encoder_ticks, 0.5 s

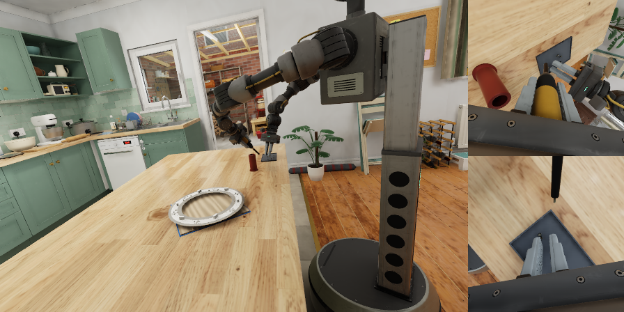R joints 80 16 -122 80 -32 2 -118, 557 -71 38, 8 39 -92, 99 3 10, 13. L joints 74 22 -91 64 -54 25 -45, 593 69 141, -12 -66 -74, 5 -75 66, 30. Torso joints 795. Base. Camera -186 1061 440, 65 -71 -28, -76 -63 -15
2956,2234,660,2955,1690,2072,700,13,2890,2295,1018,2781,1428,2337,1534,30,795,0,0,2048

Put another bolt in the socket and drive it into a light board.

2985,2034,581,2821,1479,2101,593,13,2960,2350,925,2699,1364,2406,1425,1,799,0,0,2048
